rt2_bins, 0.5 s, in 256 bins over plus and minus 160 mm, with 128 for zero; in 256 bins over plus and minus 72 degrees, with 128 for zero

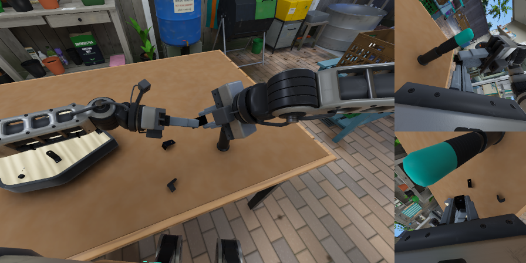R 400 1 189, 40 59 -70, -63 -38 -68, 23. L 385 33 186, 13 -97 -22, -64 -25 73, 1. Base. Head 4 50. Camera 117 5 476, 64 4 -77, 7 -100 0

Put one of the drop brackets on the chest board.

0 128 128 128 128 128 128 167 128 128 128 128 128 128 255 128 128 128 128 128
